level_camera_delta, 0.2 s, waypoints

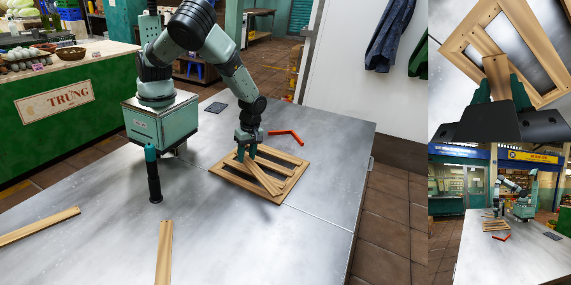R 136 559 793, 0 100 0, 92 0 39, 38. Camera 649, 1 53 85, 100 -2 0

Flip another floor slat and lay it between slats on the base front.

R528501581500467500490
